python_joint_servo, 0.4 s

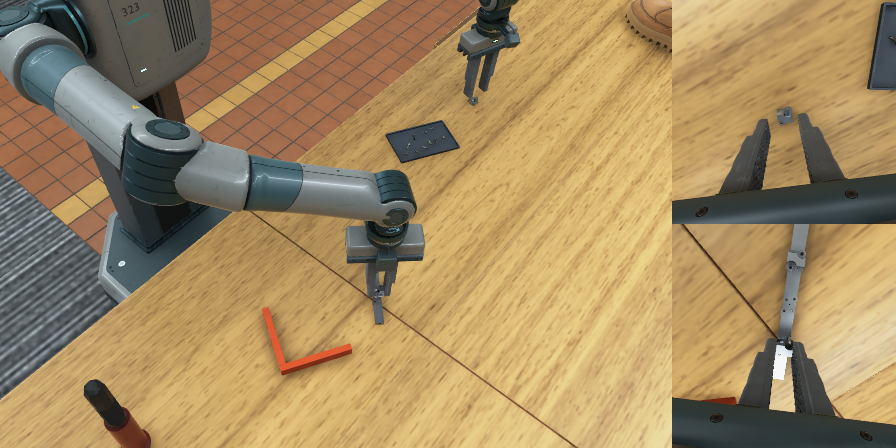R joints 97 9 -117 64 -72 71 -84, 731 -54 43, 0 -1 -100, 73 69 -1, 19. L joints 90 72 -100 92 -91 80 1, 560 551 42, 0 0 -100, -34 -94 0, 34. Torso joints 615. Base. Camera 1058 -569 1020, -39 47 -79, 76 65 0
right.servo_j([1.692, 0.162, -2.036, 1.114, -1.257, 1.234, -1.460])
right.gripper.move(0.019)
left.servo_j([1.568, 1.251, -1.744, 1.614, -1.581, 1.400, 0.013])
left.gripper.move(0.034)
torso.move(0.615)
base.move(0.000, 0.000, 0.000)

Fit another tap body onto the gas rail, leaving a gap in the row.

right.servo_j([1.680, 0.158, -2.047, 1.109, -1.264, 1.219, -1.458])
right.gripper.move(0.000)
left.servo_j([1.566, 1.249, -1.752, 1.611, -1.582, 1.389, 0.012])
torso.move(0.618)
